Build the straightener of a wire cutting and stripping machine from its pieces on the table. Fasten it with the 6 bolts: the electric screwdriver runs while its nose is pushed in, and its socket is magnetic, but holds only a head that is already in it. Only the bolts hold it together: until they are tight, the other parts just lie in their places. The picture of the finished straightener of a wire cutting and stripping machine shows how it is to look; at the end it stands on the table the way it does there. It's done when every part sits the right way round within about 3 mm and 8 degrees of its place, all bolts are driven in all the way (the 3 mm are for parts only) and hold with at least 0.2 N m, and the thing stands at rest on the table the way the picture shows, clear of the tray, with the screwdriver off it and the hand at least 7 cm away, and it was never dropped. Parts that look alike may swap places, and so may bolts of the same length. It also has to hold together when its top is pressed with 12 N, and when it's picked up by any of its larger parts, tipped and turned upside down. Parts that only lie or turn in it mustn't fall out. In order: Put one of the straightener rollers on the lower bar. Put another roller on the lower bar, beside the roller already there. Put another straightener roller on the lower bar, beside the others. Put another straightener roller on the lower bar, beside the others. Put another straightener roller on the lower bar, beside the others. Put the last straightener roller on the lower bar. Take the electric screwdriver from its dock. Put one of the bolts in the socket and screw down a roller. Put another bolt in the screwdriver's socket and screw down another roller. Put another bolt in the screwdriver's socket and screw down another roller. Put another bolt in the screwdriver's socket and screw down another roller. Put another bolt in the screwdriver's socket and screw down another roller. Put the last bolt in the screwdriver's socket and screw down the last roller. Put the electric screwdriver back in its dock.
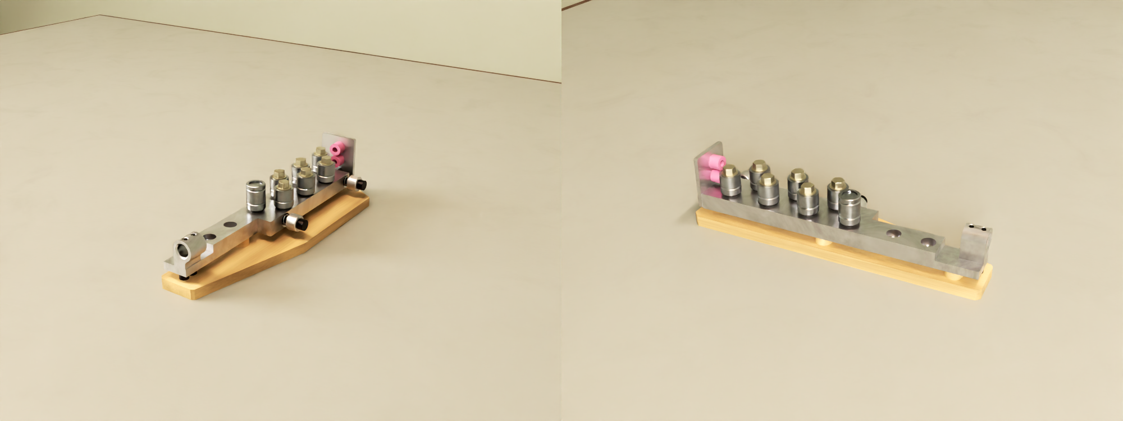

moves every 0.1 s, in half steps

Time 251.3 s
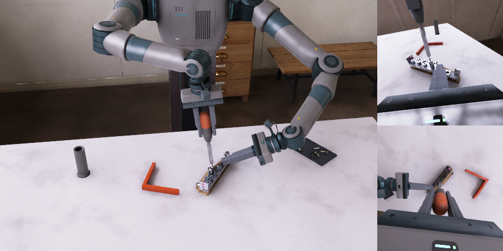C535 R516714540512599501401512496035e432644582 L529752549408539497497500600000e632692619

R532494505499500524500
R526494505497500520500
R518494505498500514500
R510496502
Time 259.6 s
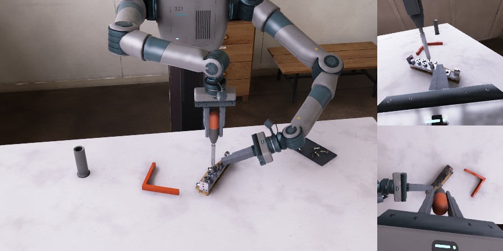C535 R520716541501600501400501495035e445644582 L529752549408539497497501600000e632692619

hold
R502498500
R502498502
hold
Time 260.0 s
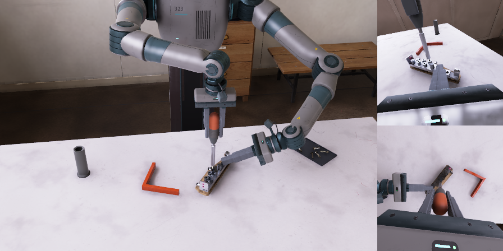C535 R520716540500600501400500495035e446644582 L529752549408539497497501600000e632692619

hold
hold
hold
hold
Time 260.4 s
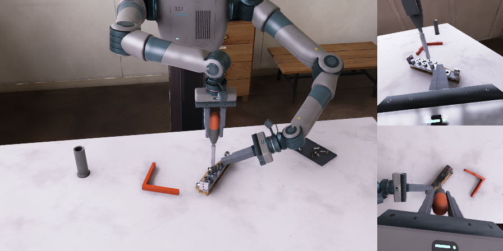C535 R521716540500600501400500495035e446644582 L529752549408539497497500600000e632692619

hold
hold
R500500502
R500500504
hold
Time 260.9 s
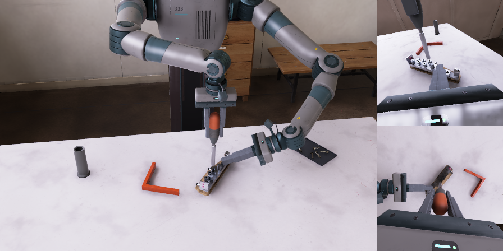C535 R521716540500600501400500496035e446644582 L529752549408539497497501600000e632692619

R498498504
R496498502
R494500500
hold
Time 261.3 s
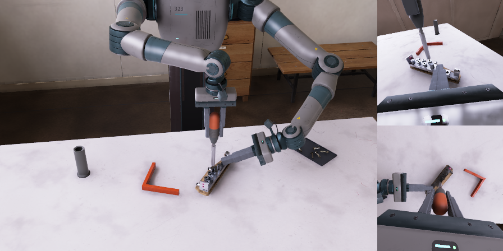C535 R521716540500600501400500496035e446644582 L529752549408539497497500600000e632692619

R496498498
R500498498
R502498498
R504500500
